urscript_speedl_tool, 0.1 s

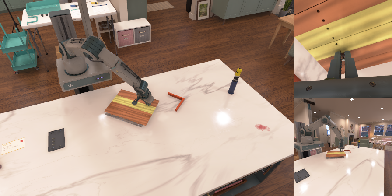R -5 991 945, 17 94 28, -78 -4 63, 6. Base. Camera 1047, -1 70 71, 100 1 0

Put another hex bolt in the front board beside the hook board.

speedl(in_tool([0.000, 0.000, 0.000, 0.00, 0.00, 0.00]), a=5)
rq_move(255)
set_base([0.000, 0.000, 0.00])
